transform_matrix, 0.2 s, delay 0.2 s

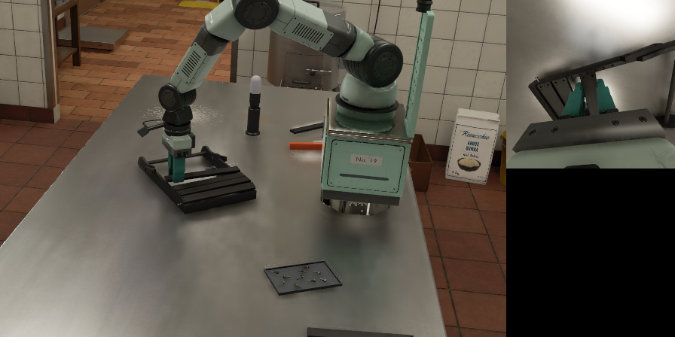R 478 69 51, 0 0 -100, 51 -86 0, 25. Camera 143 1740 874, 7 -90 -42, -99 -11 6
matrix: 0.859 0.511 0.000 0.478 0.511 -0.859 0.002 0.069 0.001 -0.002 -1.000 0.051; gripper: 0.025

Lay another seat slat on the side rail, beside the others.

matrix: 0.859 0.511 0.000 0.478 0.511 -0.859 0.002 0.070 0.001 -0.002 -1.000 0.046; gripper: 0.018
